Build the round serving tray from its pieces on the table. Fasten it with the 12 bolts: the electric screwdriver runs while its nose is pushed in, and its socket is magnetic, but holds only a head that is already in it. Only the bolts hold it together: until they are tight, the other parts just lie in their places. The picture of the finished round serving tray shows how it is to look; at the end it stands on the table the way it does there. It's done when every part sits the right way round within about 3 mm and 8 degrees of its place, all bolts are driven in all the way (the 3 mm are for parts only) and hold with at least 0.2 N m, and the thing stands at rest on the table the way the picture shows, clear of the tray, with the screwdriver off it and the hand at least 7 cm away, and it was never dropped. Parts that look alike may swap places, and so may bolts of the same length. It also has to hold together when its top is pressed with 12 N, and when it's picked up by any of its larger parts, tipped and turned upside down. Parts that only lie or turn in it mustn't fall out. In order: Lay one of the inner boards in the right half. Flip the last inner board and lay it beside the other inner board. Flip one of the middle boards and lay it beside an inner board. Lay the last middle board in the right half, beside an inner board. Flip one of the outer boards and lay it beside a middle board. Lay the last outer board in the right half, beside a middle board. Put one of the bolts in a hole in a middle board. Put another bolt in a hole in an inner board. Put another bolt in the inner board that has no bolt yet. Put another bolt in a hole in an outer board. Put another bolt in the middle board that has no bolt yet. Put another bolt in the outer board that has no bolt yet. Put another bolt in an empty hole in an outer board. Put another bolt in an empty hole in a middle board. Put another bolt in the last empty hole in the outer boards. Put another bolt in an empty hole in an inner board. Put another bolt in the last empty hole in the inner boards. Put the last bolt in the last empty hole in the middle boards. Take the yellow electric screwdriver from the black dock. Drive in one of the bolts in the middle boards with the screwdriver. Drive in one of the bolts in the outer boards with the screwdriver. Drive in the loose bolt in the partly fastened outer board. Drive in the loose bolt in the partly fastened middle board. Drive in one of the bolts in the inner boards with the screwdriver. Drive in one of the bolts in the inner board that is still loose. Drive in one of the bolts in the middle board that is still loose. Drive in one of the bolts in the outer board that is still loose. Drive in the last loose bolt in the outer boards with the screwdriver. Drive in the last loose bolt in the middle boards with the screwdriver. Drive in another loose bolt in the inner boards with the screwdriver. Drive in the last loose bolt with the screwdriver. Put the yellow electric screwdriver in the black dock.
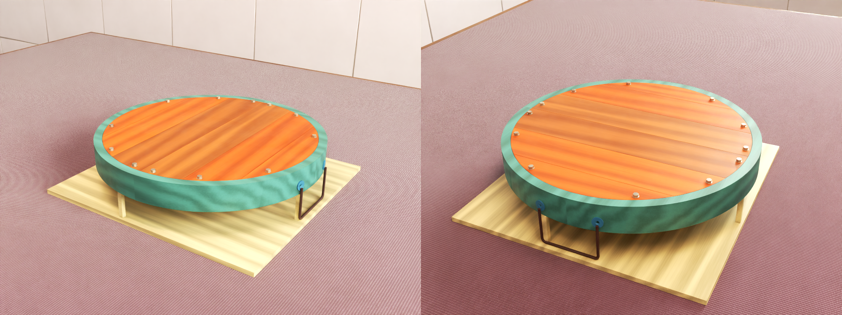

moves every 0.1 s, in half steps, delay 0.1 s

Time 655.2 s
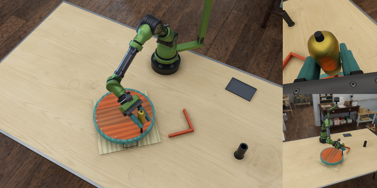C555 R507816425563550441432500427040e512747511

hold
hold
hold
hold
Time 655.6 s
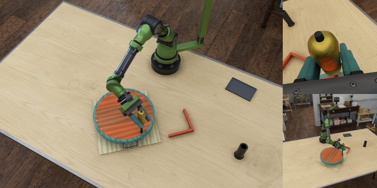C555 R507816425563550441432500427040e512747511

hold
hold
hold
hold
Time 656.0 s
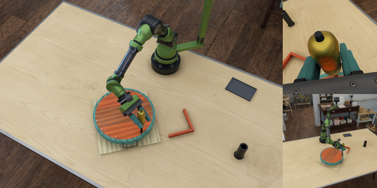C555 R507816425563550441432500427040e512747511

hold
hold
hold
hold
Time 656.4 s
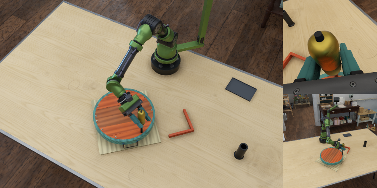C555 R507816425563550441432500427040e512747511

hold
hold
hold
hold
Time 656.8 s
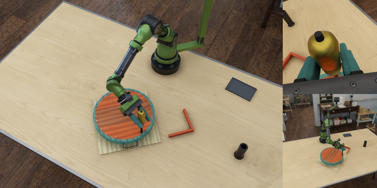C555 R507816425563550441432500427040e512747511

hold
hold
hold
hold
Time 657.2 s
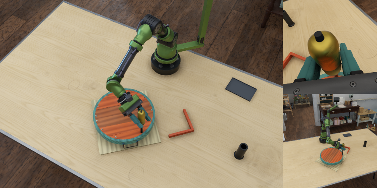C555 R507816425563550441432500427040e512747511

hold
hold
hold
hold
